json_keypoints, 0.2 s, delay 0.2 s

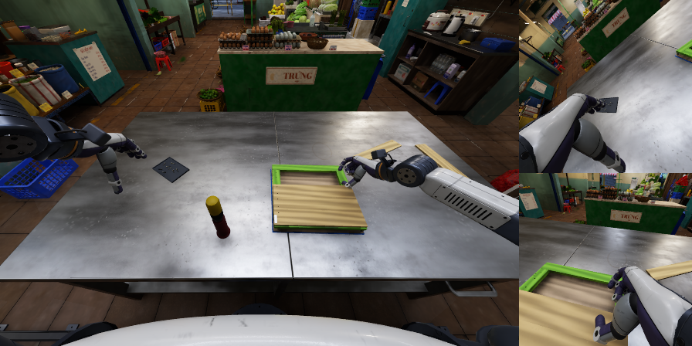R 555 -304 97, 6 53 -85, 99 -12 -1, 35, tips 15 12 111, 15 82 112, 6 43 74, -10 40 67, -21 39 60. L 429 330 267, 0 0 -100, -100 0 0, 96, tips 15 12 123, 21 -106 124, 4 -106 125, -13 -107 122, -28 -104 102. Base. Head 0 48. Camera 129 0 589, 67 0 -74, 0 -100 0
{"right": {"points": [547.9, -368.0, 198.4, 527.2, -301.1, 97.2, 582.1, -307.6, 96.7], "thumb": [15.0, 12.1, 111.1], "index": [14.8, 81.7, 112.3], "middle": [6.3, 43.3, 74.1], "ring": [-9.6, 40.4, 66.5], "little": [-20.9, 38.8, 59.7]}, "left": {"points": [429.2, 329.7, 386.6, 371.1, 329.5, 266.6, 487.1, 329.8, 266.5], "thumb": [15.1, 12.0, 123.1], "index": [21.1, -105.7, 124.2], "middle": [4.0, -106.2, 125.3], "ring": [-12.5, -106.9, 121.5], "little": [-28.1, -104.4, 102.2]}, "base": [0.0, 0.0, 0.000], "head": [0.001, 0.837]}

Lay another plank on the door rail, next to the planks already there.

{"right": {"points": [563.8, -453.7, 201.6, 549.8, -385.1, 100.2, 603.7, -396.2, 100.2], "thumb": [14.9, 12.2, 111.2], "index": [14.8, 81.6, 112.3], "middle": [6.3, 43.4, 73.9], "ring": [-9.7, 40.4, 66.7]}, "left": {"points": [429.4, 329.6, 386.5, 371.1, 329.6, 266.6, 487.1, 329.8, 266.4], "index": [21.1, -105.6, 124.2]}, "base": [0.0, 0.2, 0.000]}
